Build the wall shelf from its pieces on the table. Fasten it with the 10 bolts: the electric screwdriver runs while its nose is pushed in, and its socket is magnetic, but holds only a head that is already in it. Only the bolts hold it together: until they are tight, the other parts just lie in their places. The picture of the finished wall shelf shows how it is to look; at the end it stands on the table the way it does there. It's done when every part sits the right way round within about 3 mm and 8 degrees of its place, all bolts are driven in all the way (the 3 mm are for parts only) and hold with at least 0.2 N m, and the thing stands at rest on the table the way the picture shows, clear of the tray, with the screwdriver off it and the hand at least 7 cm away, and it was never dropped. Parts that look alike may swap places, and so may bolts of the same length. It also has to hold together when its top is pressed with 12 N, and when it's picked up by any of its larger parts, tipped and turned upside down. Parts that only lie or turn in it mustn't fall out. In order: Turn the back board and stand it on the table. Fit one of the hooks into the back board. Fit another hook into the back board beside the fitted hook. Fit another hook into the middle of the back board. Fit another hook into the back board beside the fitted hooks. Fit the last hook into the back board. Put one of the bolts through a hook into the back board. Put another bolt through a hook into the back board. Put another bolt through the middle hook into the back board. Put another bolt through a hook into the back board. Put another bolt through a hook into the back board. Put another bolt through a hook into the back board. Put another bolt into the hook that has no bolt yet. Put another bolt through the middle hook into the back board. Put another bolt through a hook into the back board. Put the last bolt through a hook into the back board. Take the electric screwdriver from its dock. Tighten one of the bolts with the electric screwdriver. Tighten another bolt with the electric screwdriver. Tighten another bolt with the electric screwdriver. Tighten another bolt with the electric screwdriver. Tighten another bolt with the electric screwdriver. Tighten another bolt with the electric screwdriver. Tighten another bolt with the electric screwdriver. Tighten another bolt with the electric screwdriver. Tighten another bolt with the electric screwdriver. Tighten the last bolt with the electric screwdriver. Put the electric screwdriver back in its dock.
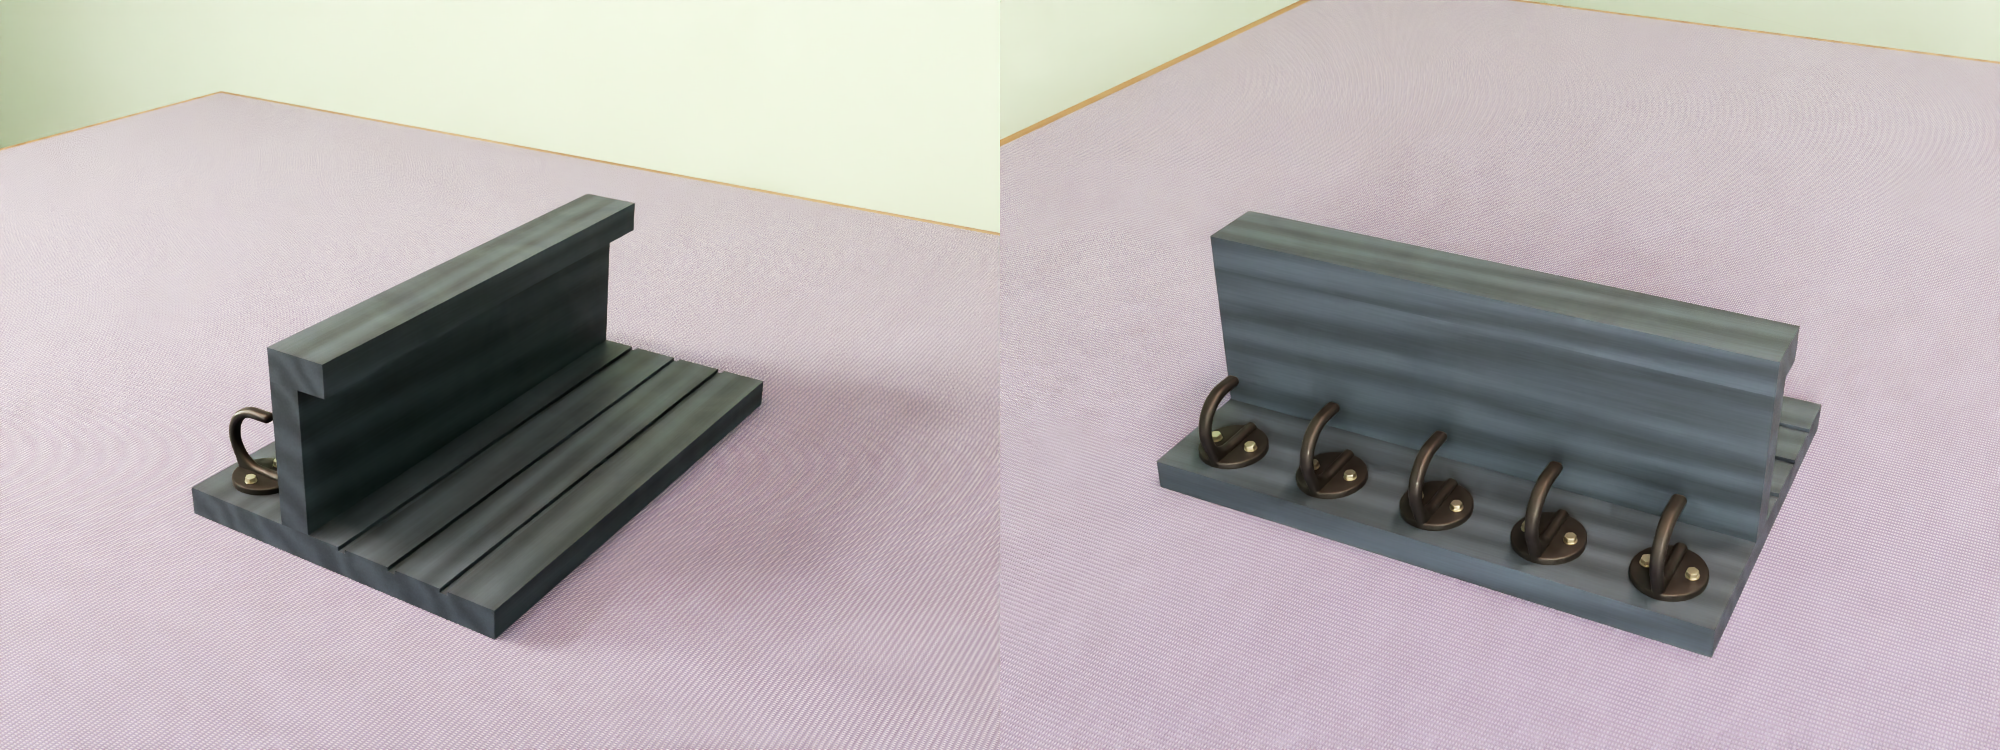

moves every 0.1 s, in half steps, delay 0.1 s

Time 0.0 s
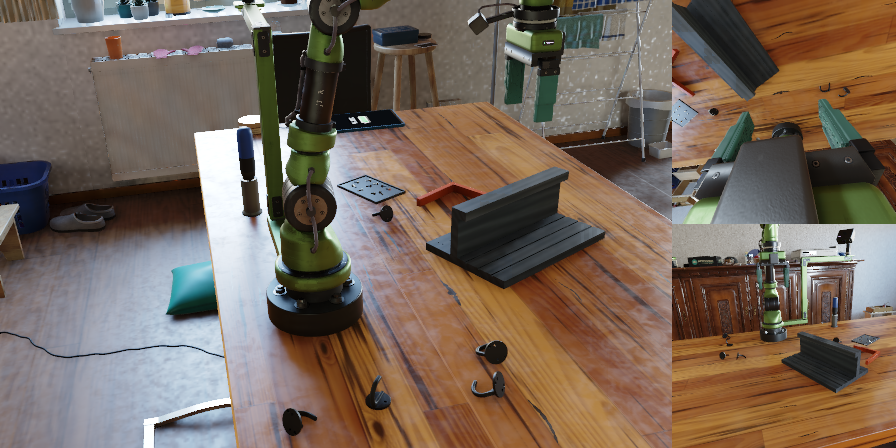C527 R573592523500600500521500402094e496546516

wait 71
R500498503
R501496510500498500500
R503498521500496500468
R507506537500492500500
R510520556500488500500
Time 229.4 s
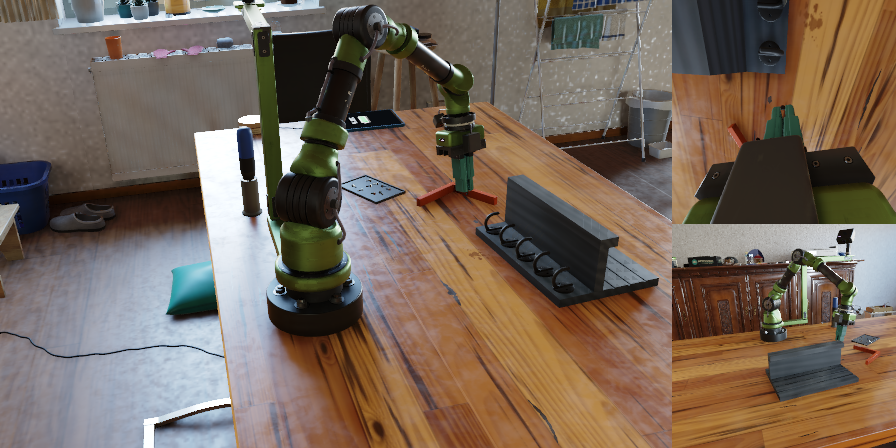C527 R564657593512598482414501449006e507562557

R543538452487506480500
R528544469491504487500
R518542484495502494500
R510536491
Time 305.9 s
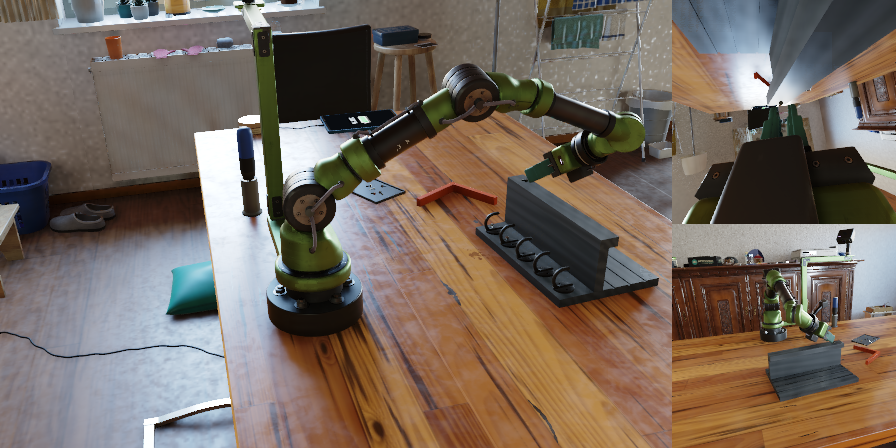C527 R591641578451559565420500439013e549582521

R491508517
R498510507
R501510501
R501508499
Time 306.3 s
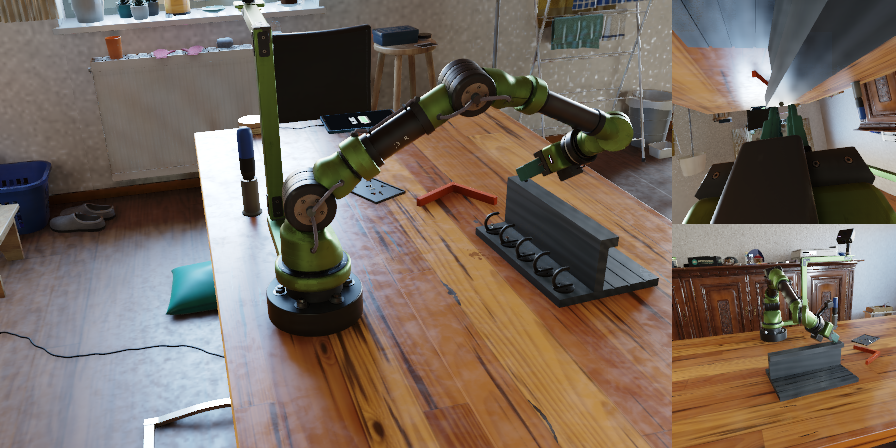C527 R589643582451559564420500439013e548581523

hold
hold
R500500500500500500487
hold
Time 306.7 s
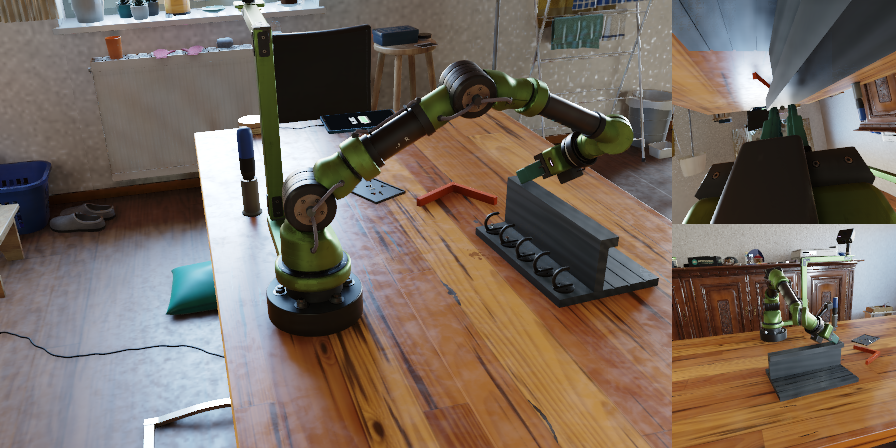C527 R589644582451559565420500439013e548582523

hold
hold
hold
hold
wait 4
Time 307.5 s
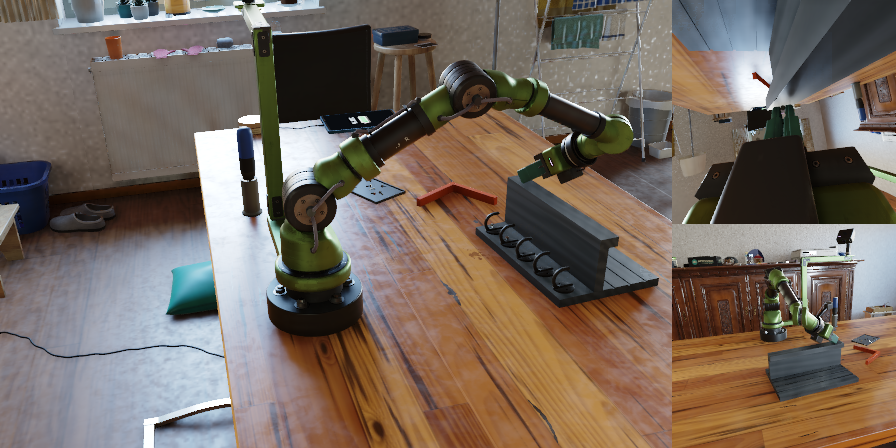C527 R589644582451559565420500439006e548582523

hold
hold
hold
hold
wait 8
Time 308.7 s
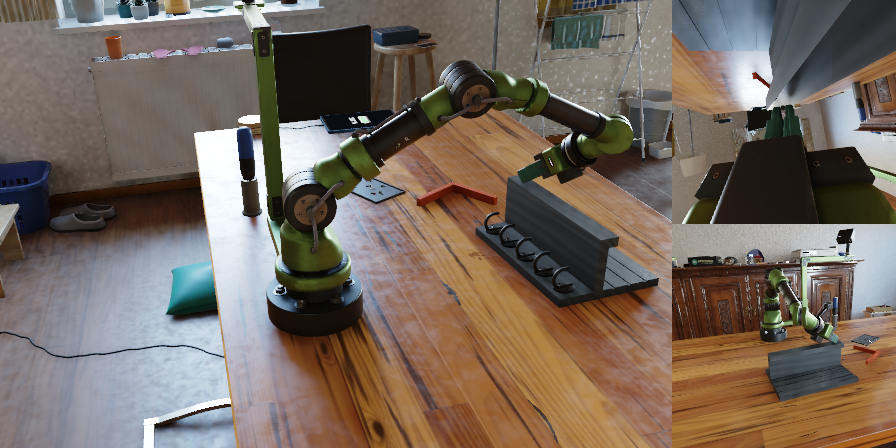C527 R589644582451559565420500439006e548582523

hold
R500496500
R500490500
R499482496493500495500
R495474488483502491500
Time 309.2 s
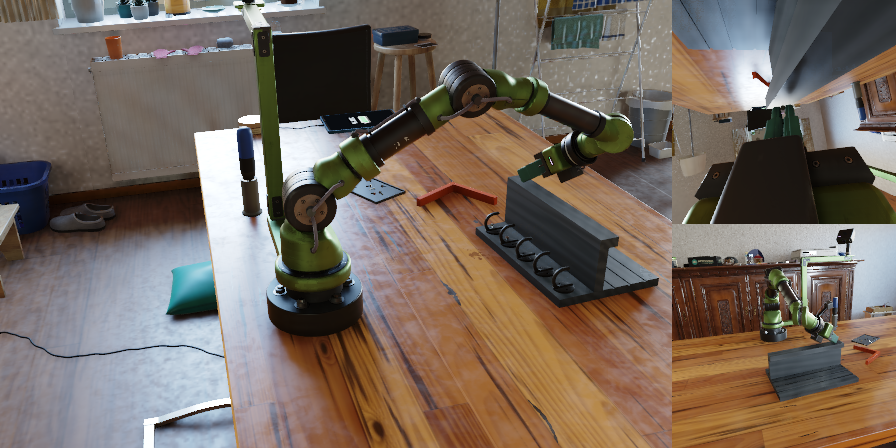C527 R589643582451559565420500439006e548581523

R488474475470504482500
R481484461459504473500
R477502448446506465500
R477522440439508460500
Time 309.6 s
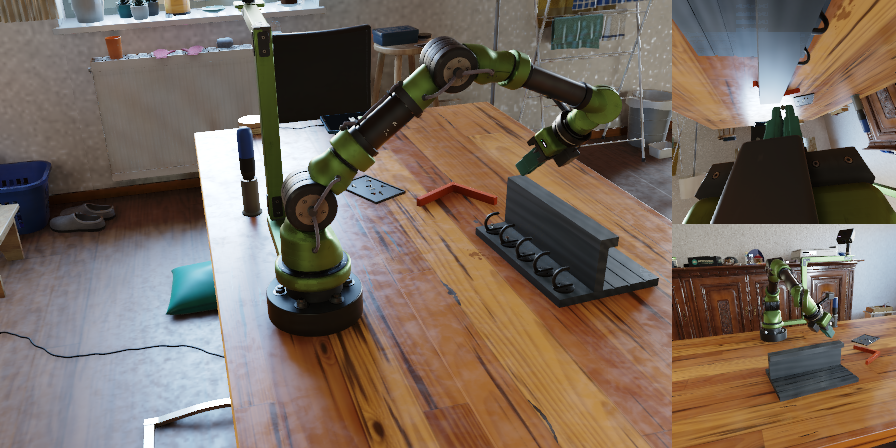C527 R587639577461576552419499442006e539570525

R480536437437508458500
R480548440438508456500
R484556447438510456500
R488564454440510455500
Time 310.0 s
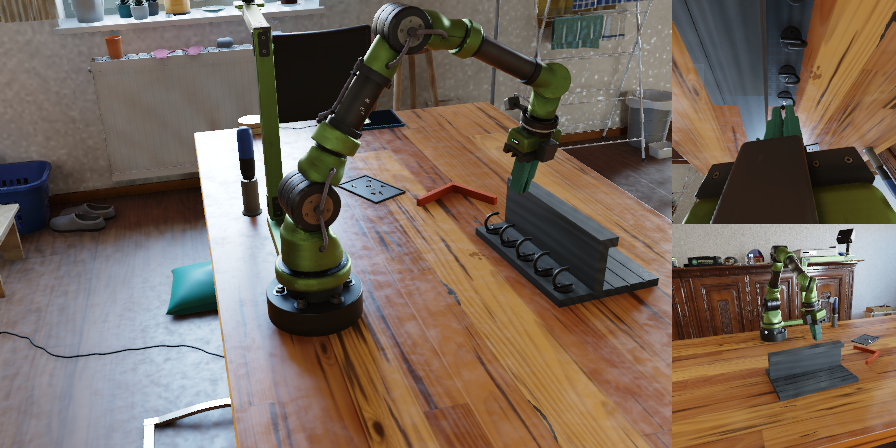C527 R582646564491599513415499447006e521557531

R493564466449508460500
R500564476460506466500
R505560482473504476500
R506552486485502487500
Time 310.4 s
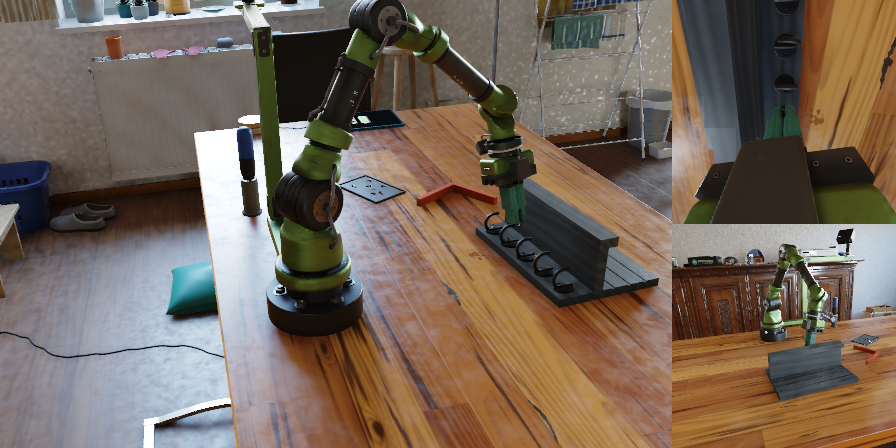C527 R581659555520595476413506452006e514557542

R506542489
R505532490
R502520493
hold
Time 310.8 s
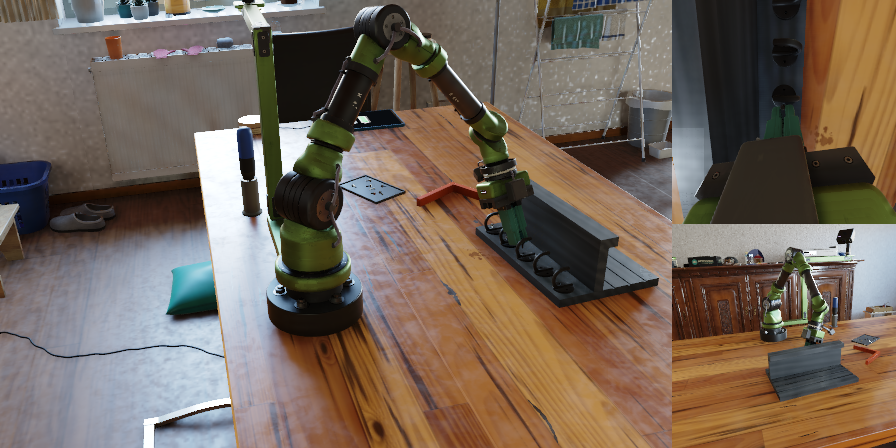C527 R582668553525592470413508452006e517561548

hold
hold
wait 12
R500502500
R501504501
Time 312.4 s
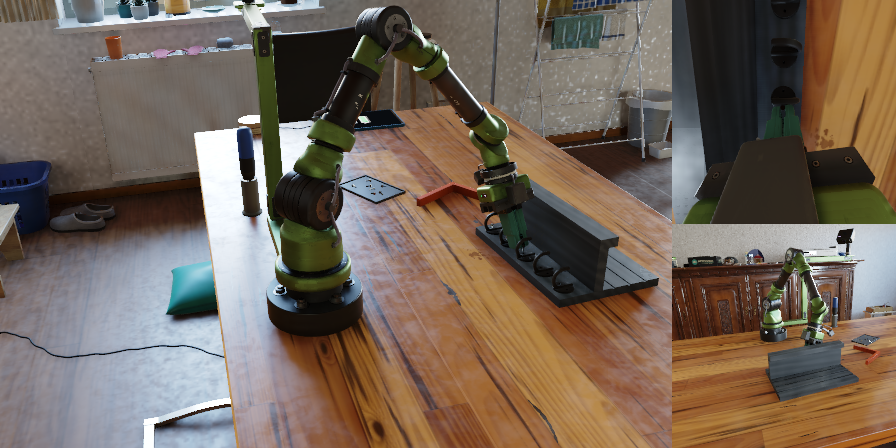C527 R582669553525592470413508452006e517562548

R501506501
R500504500
R500504500
R500502500
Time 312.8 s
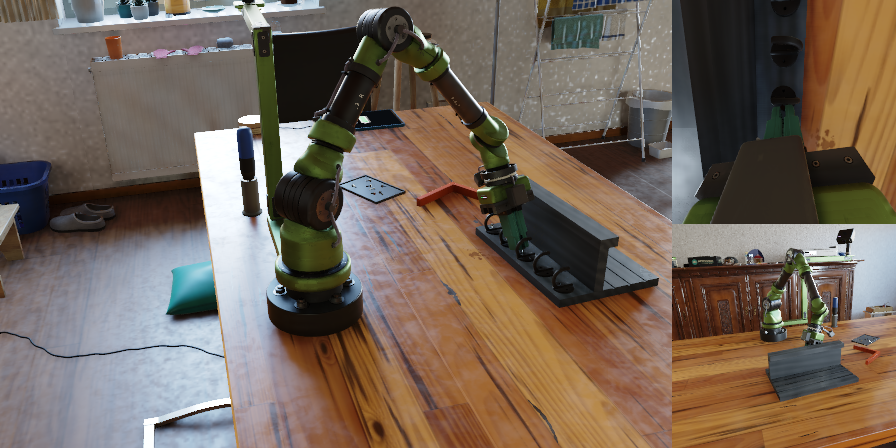C527 R582670553525592470413508452006e517562549

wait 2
R501500499
R501502499
hold
R500502500
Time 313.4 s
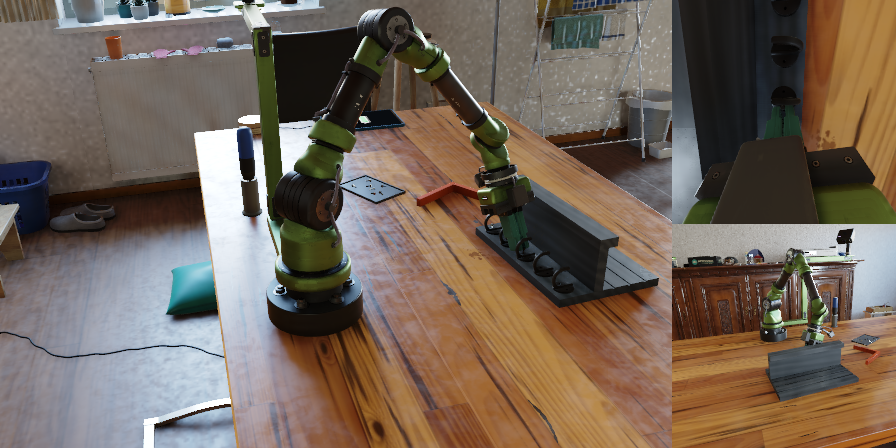C527 R583671553525592470413508452006e518562549

hold
hold
hold
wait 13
R500500500500502500514
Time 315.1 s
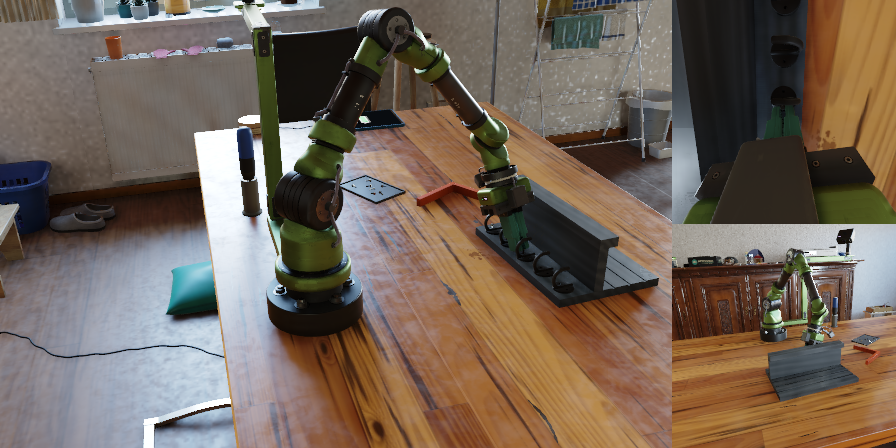C527 R583671553525592470413508452006e518562549

R500500500500502500504
hold
hold
hold
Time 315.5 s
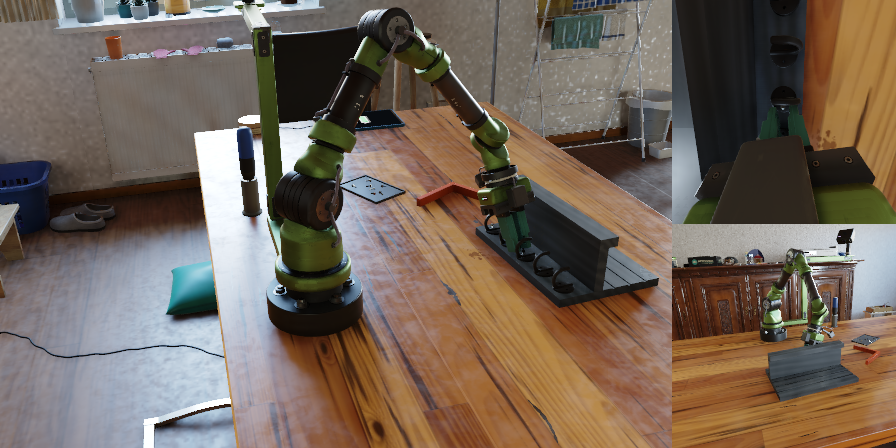C527 R583671553525592470412508453010e518563549

hold
hold
hold
hold
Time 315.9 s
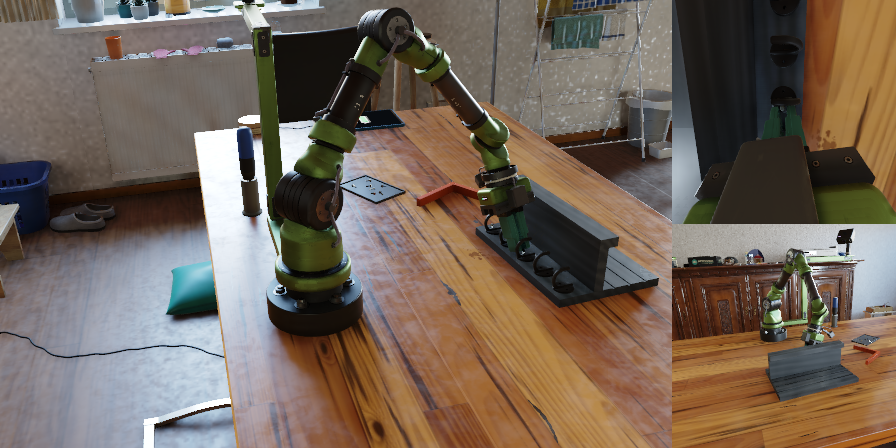C527 R583671553525592470412508453010e518563549

hold
hold
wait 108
R500498500
R499492501
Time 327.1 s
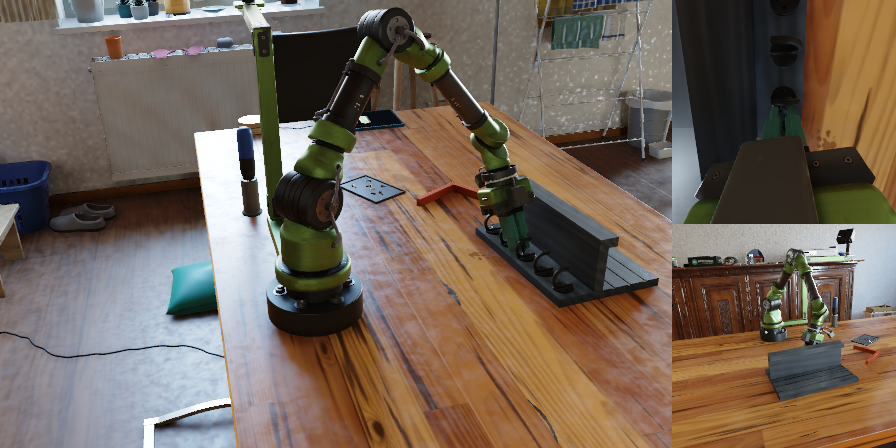C527 R583671553525592470412508453010e518563549

R497480503
R496466504499498501500
R492456510499494501500
R486448523500486503500
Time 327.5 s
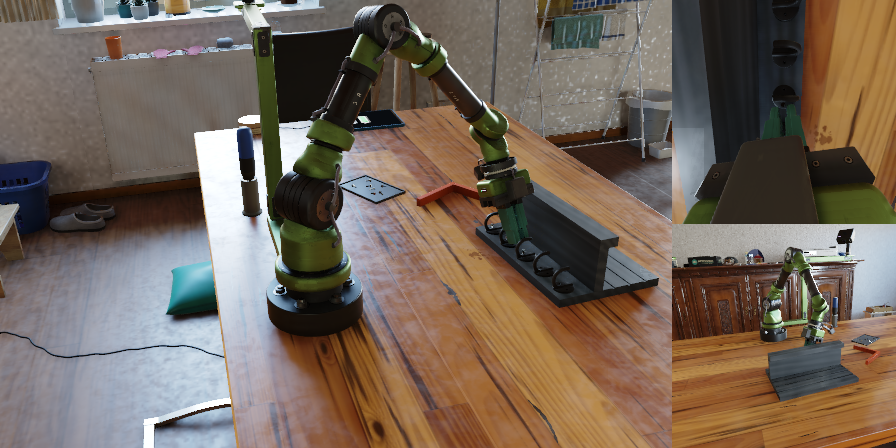C527 R582666553525592469413507452010e516561548

R476448539501478507503
R465454559501470510500
R456464573499464511500
R451476583499462511500
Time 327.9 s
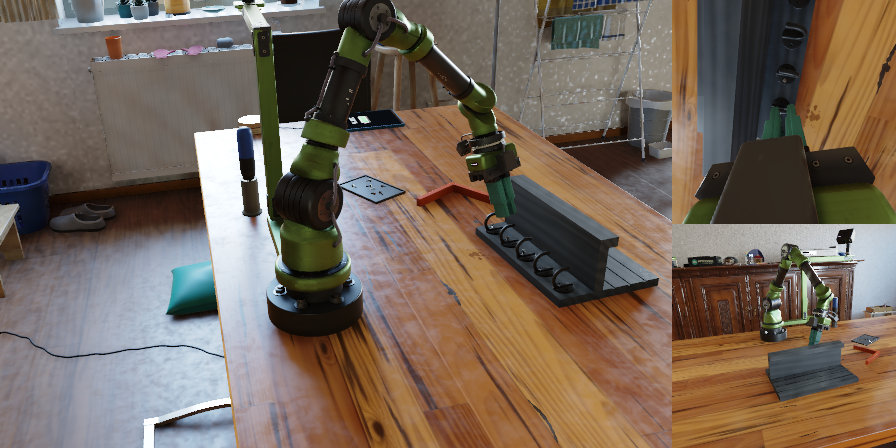C527 R576655563525593475423503437010e510556543

R448488588501460510500
R448496591502460511500
R449498595501460510500
R449500595502458509500
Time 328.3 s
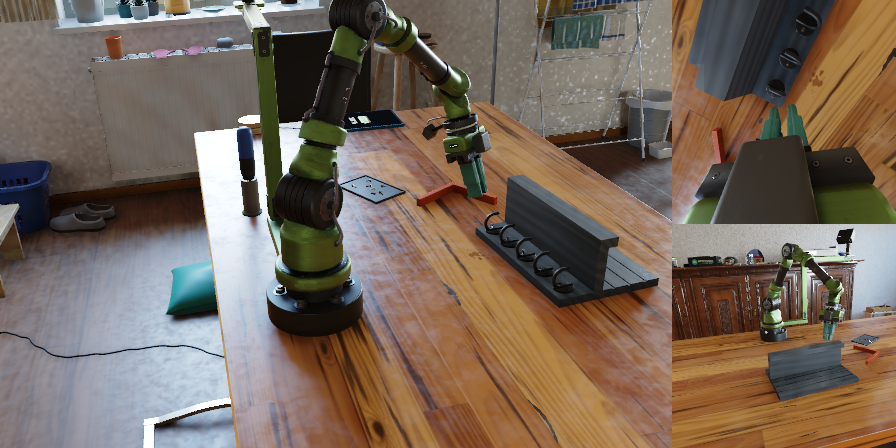C527 R565653582524596482444499417013e506555545

R448502594501458507500
R446506592503458506500
R443510592503458506500
R445512591503460506500
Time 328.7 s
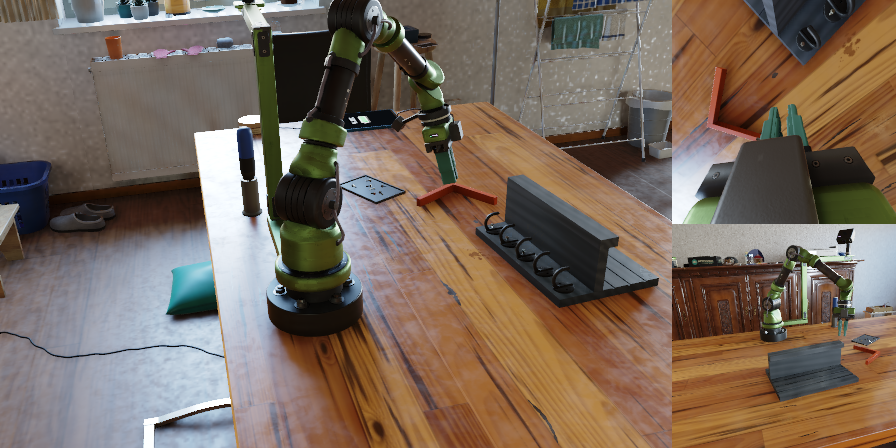C527 R554653602523597491473497404013e505557550

R446514590501460504500
R447516587503458503500
R444518587504458502500
R445520591503458500500e504532540
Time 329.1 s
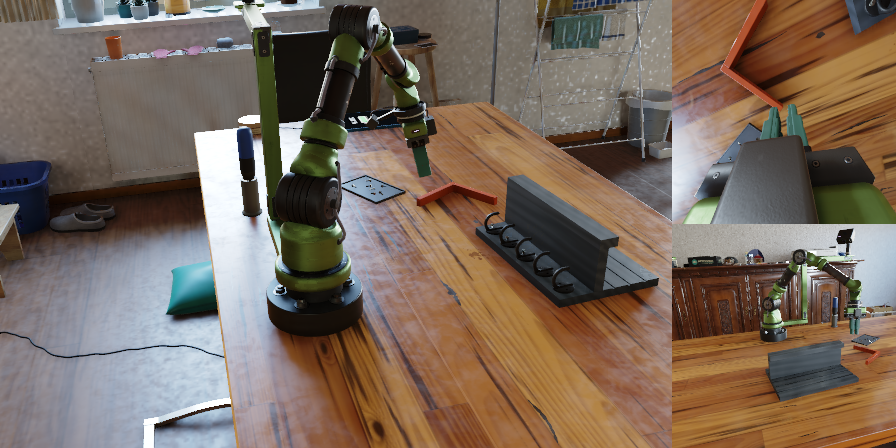C527 R542657621522598499503498400013e505562558

R445524591503458500500
R448528588503460500500
R451534580504462499500
R459540568503464497500e507544537
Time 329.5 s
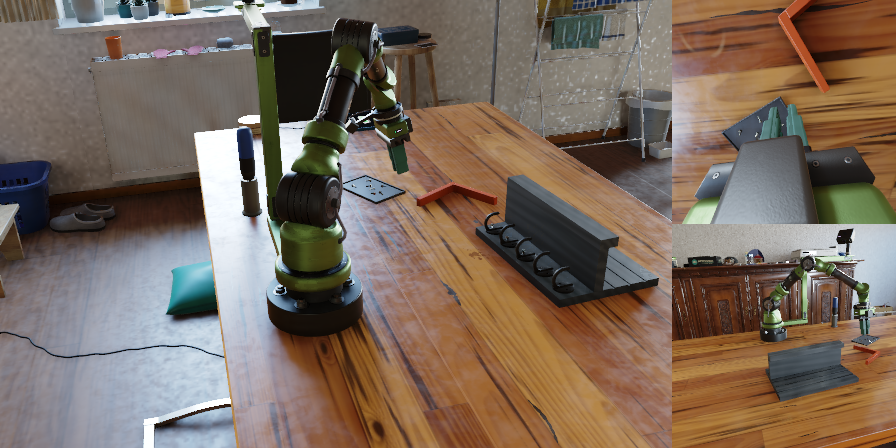C527 R531662640521598506533499406013e505570567

R468542554503472497500
R483536535501482499500
R489526518501488499500
hold
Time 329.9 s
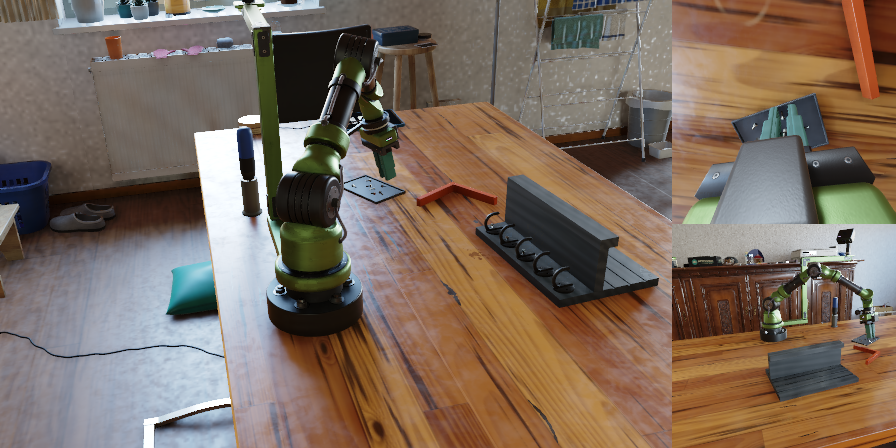C527 R525670650521597511550499413013e506578574

hold
hold
R500500500
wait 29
R500500500501500499500
R500498500504500496500e502496496
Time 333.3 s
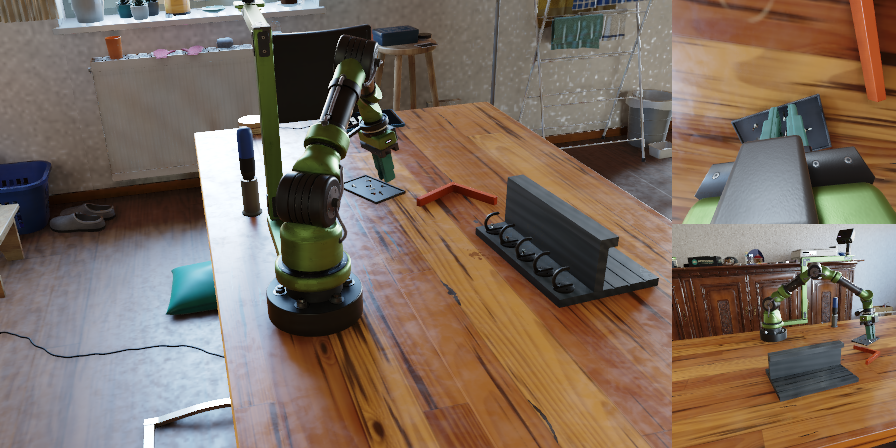C527 R525671651521597512551500414013e506579575

R500498500508500490500
R499496501509500483500e490486492
R497498500512500478500e485484492
R497498500515500475500e478484493
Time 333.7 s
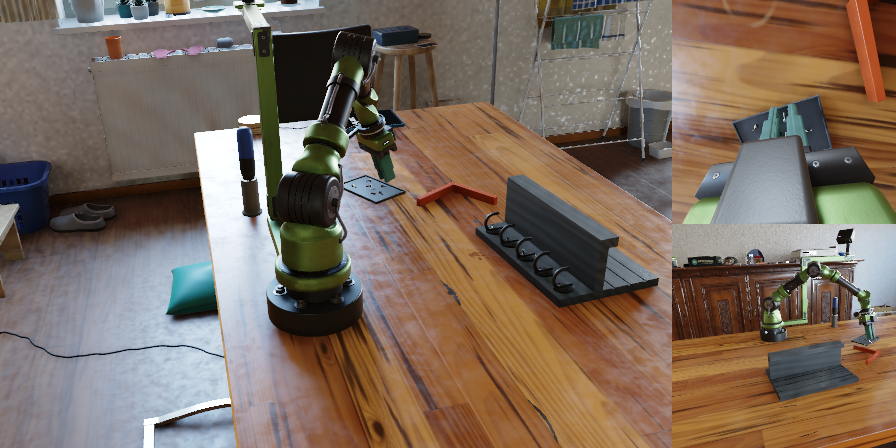C527 R525671651528595517551500414013e504577574

R497498500515500472500e470486497
R497498500515500472500e467490500
R499498499515500472500e469492501
R497498497515500472500e477498505
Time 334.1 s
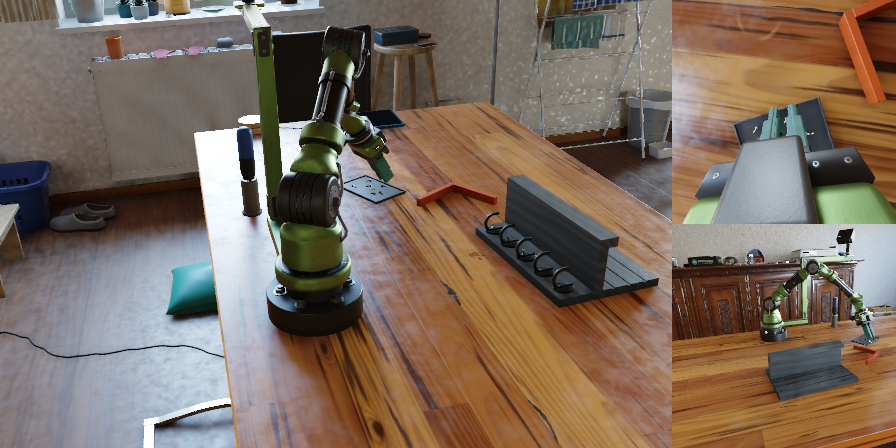C527 R524670651545585527551500414013e499574573

R497500497515500472500e488504505
R497500500517498474500e497508508
R500500500515500475500e499512511
R499502501514500479500e501516513
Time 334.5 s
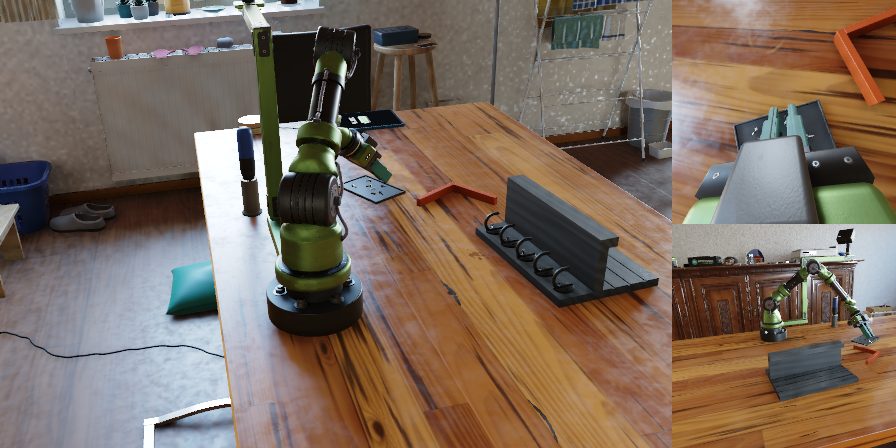C527 R524670650561570537552500414013e496575574

R497506503509500483500e504518513
R497512500505500490500
R500516500503500494500e508514509
R500516500
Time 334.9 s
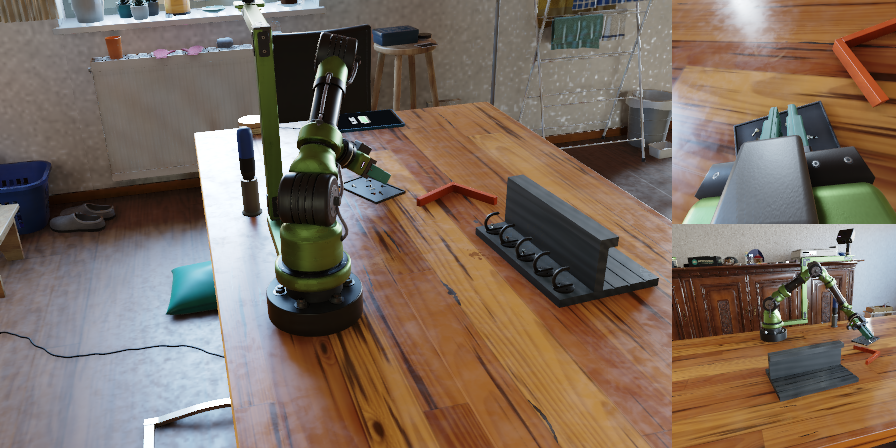C527 R523671651569560542552500414013e496578577

R501510499
R500504500
hold
R500500500500500500487
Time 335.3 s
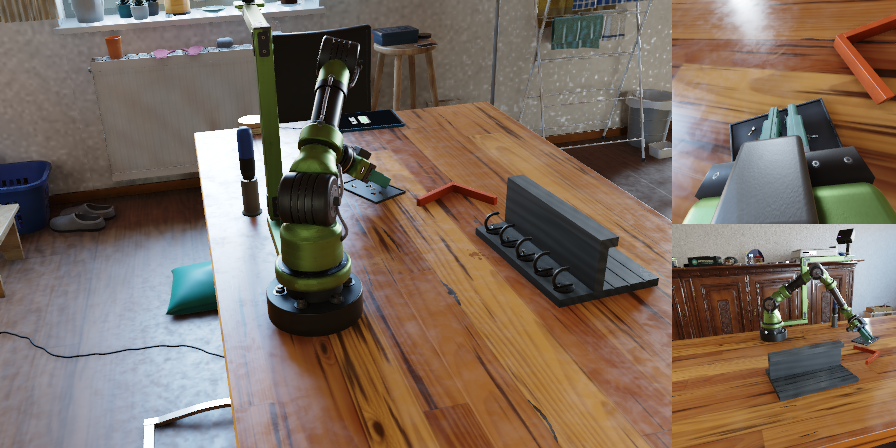C527 R523673651569559542552500415013e497580578

hold
R500500500
hold
hold
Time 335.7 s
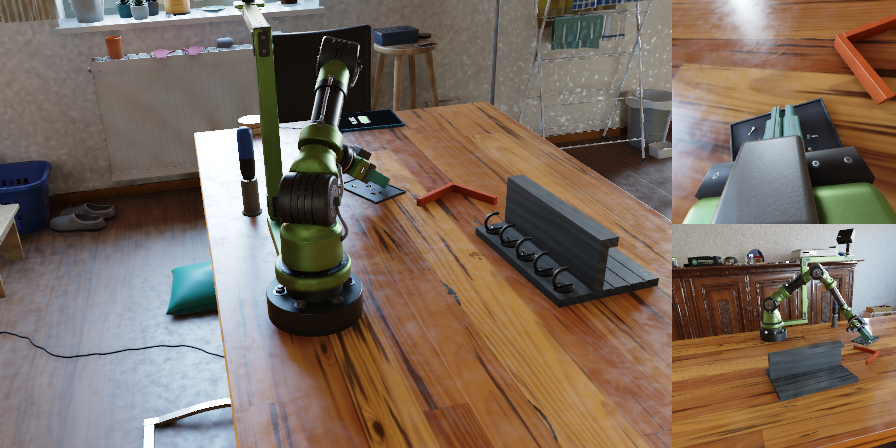C527 R523673651569559542552500415006e497580578

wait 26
R500498500e511500498
R500490500499502501500
R505478493497508506500e522490488
R515464484491518511500
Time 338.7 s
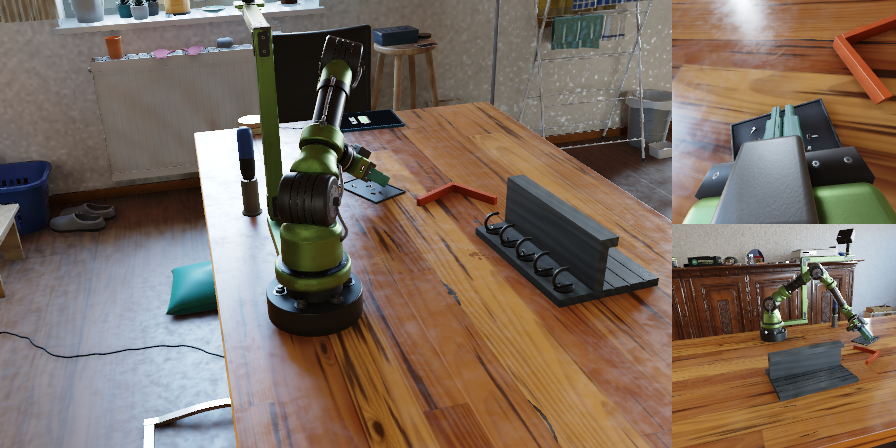C527 R523672651569559541551500414006e498580578

R530456465486532518500
R541456444482548525500
R549460426482558533500
R556466416484562539500
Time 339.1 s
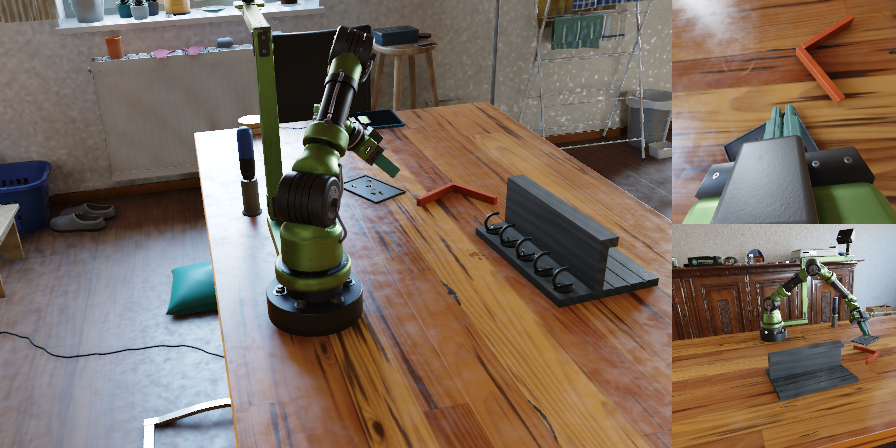C527 R530663641567573515526496403006e503575572

R559472411488562541500
R561480409494562541500
R561486409501562540500
R559488411507560537500
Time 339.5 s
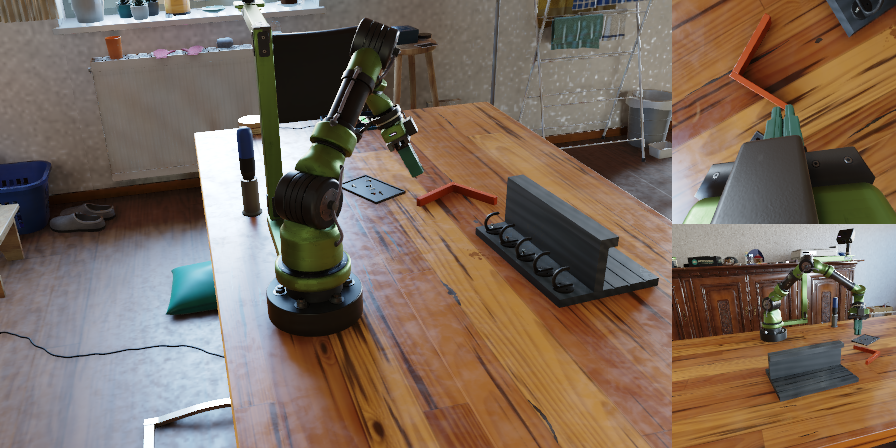C527 R542658622541590485483491402006e514571563

R558490412513558535500
R558492415518556532500
R556492416524556527500e541480411
R555494415526556522500
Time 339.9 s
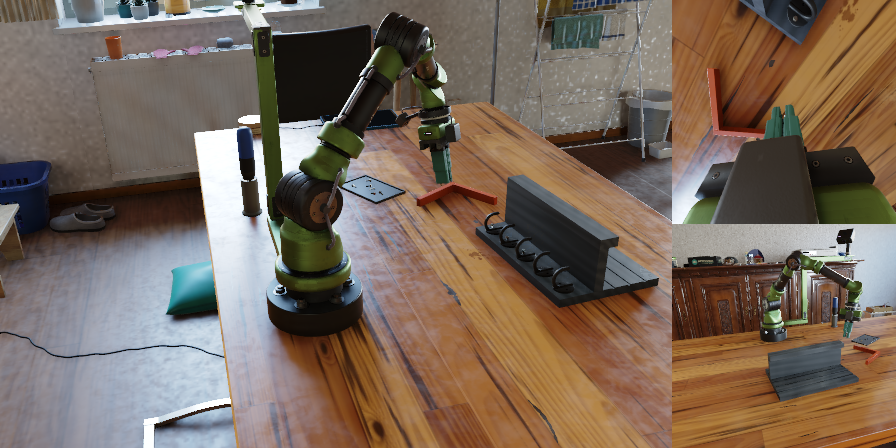C527 R554656604511598485445493417006e524566548

R556496413529556520500
R558498412532558514500
R556502413534560510500
R553510416535560506500
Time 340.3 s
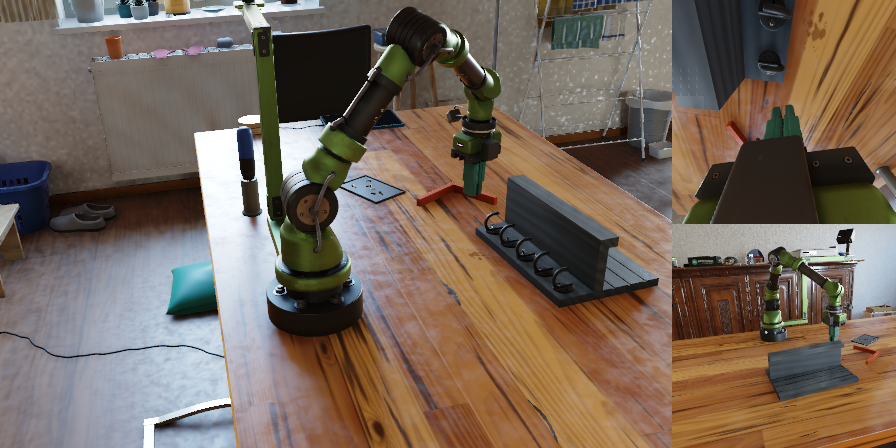C527 R566655585496600507416500446006e528561528

R546520426534556502500
R535532444528548498500
R527540467520536498500e515512457
R516546491513520499500
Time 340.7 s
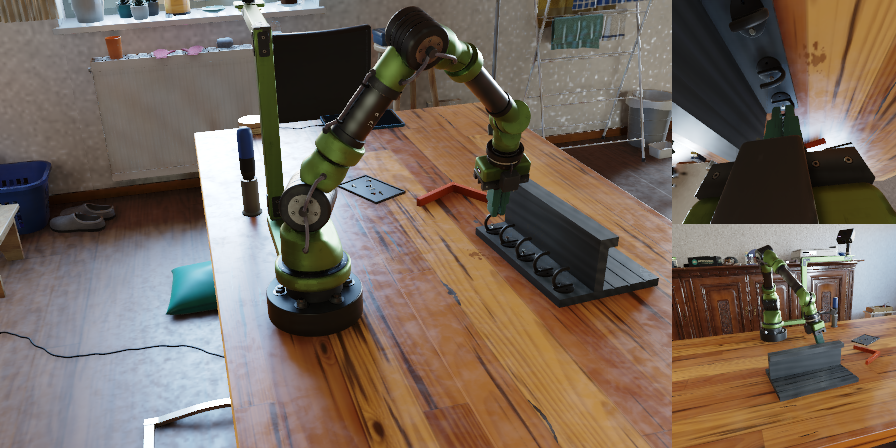C527 R575661571502595530402507482006e527559513

R507544505506508500500
R502536509
R501524507
hold
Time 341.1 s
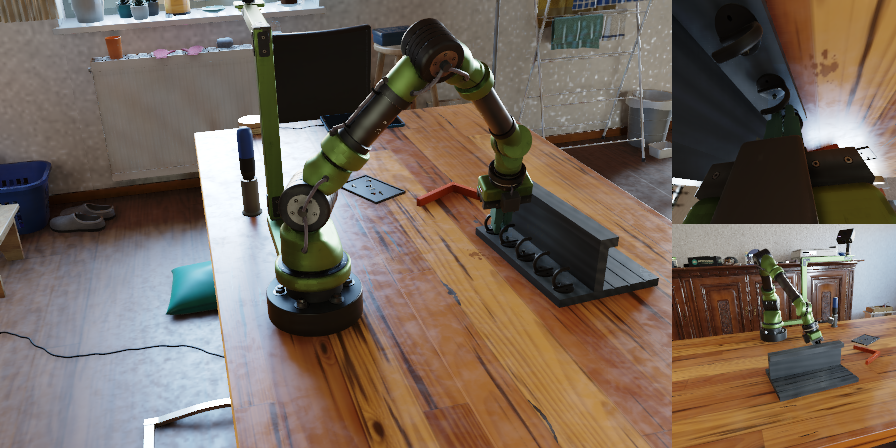C527 R576669572503594534401508489006e533563511

hold
R500500500
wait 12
R499502501
R500504503
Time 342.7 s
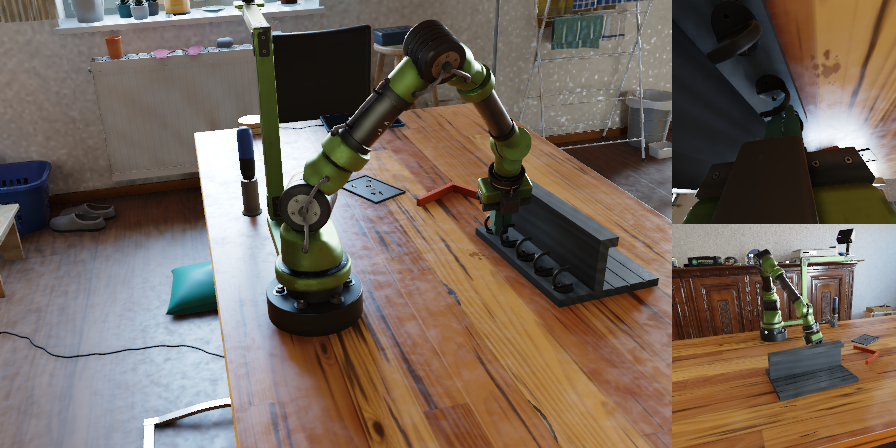C527 R576670572504594534401508488006e533564511

R500506503
hold
R500502500
hold
hold
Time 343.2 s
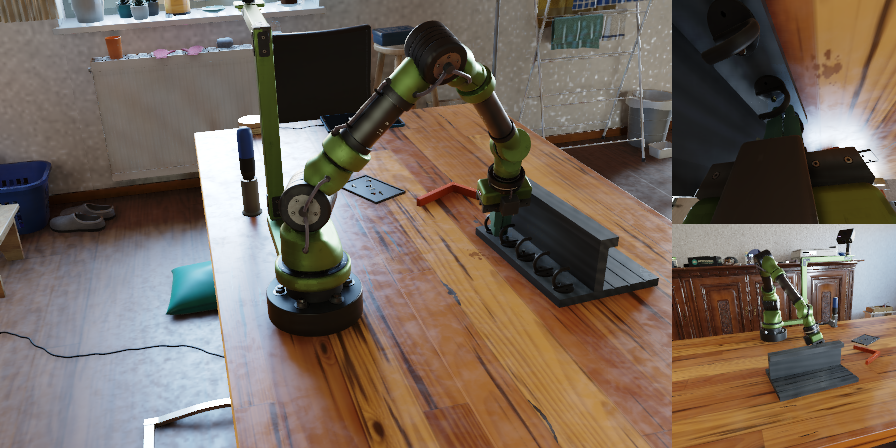C527 R576671573504594533401508489006e534564512

R501500501
hold
hold
R500502500
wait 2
R500502500
hold
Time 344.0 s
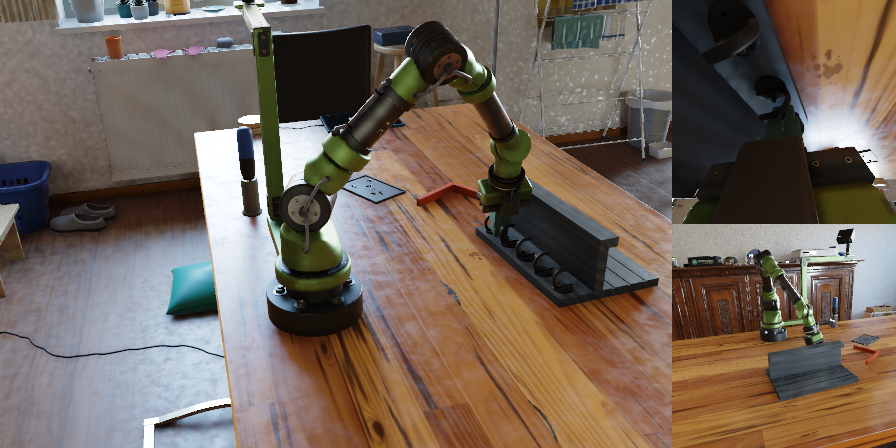C527 R577671573503594534401508488006e534564512

hold
hold
hold
hold
hold
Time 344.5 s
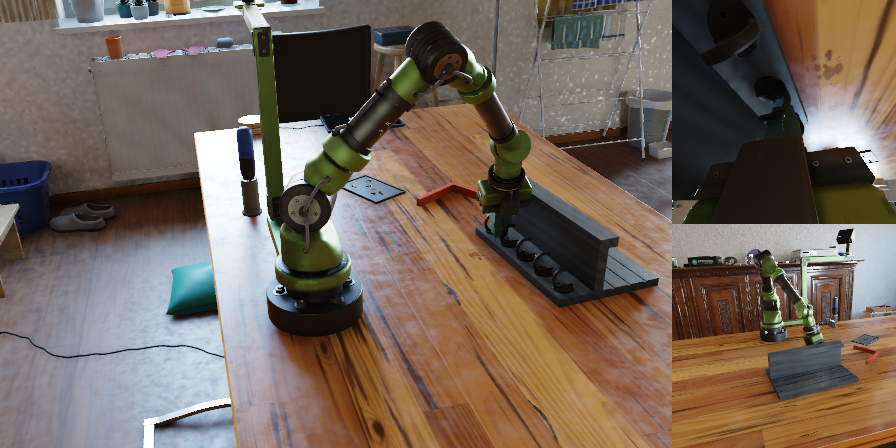C527 R577671573503594533401508489006e534565512

hold
hold
hold
hold
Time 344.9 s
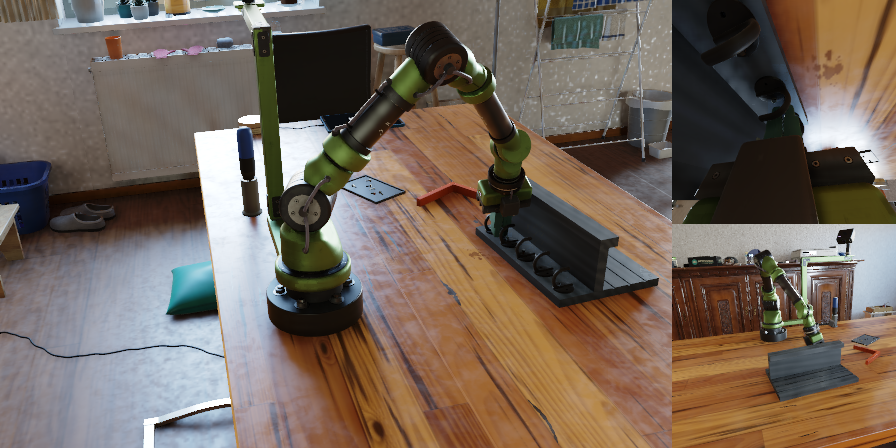C527 R577671573503594533401508488006e534564512

hold
hold
hold
R500500500501502499514
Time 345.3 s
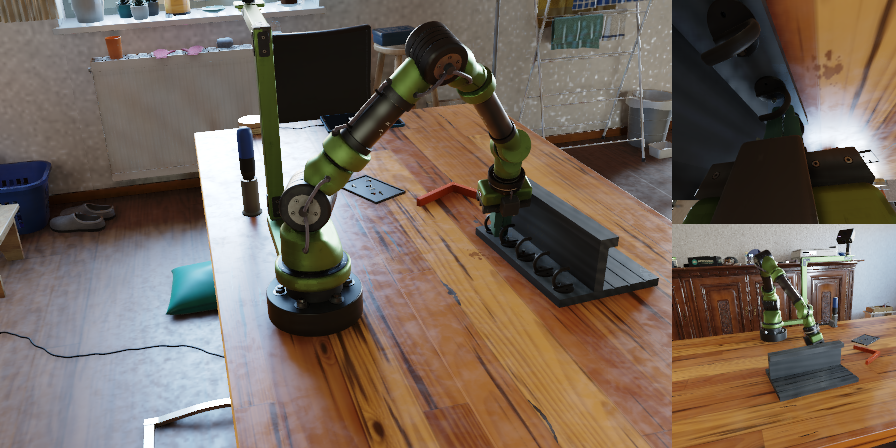C527 R577671573503594533401508488006e534564512

R500500500501502499504
R500500500500500500500
hold
hold
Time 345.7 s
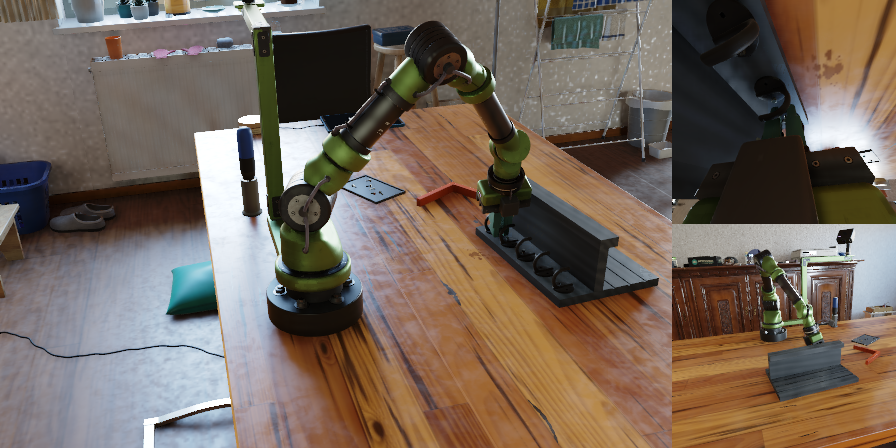C527 R577671573504594534401508489012e534564512

R500500500
hold
hold
hold
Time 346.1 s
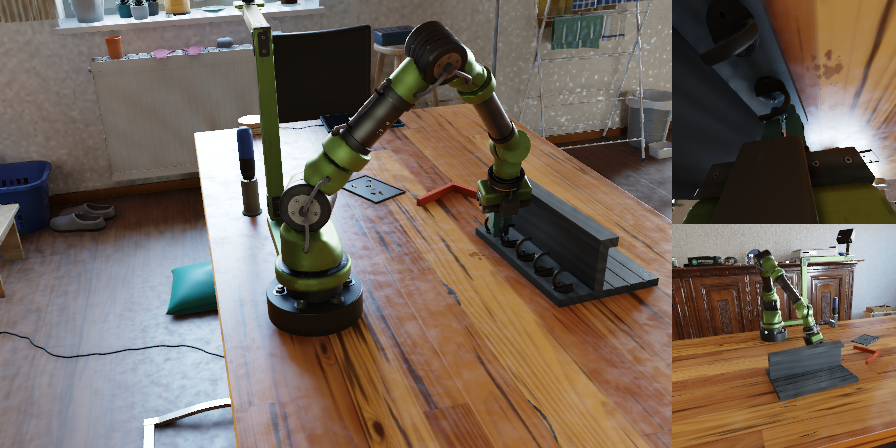C527 R577671573504594534401508489010e534564512

hold
hold
hold
hold
